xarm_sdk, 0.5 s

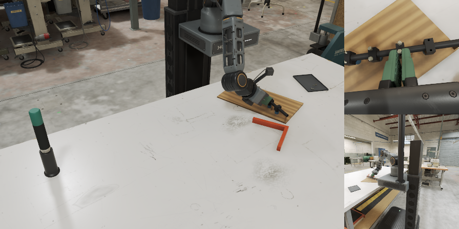R 556 -105 53, 14 80 -59, 99 -15 2, 6. Base. Camera 1317 -970 732, -71 41 -57, 50 86 -1
arm.set_servo_cartesian([556.5, -105.0, 53.1, 177.9, -54.1, 83.0])
arm.set_gripper_position(54)
base.move(0.0, 0.0, 0.0)

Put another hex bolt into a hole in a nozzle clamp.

arm.set_servo_cartesian([555.4, -104.6, 47.8, 177.9, -54.1, 83.0])
arm.set_gripper_position(0)
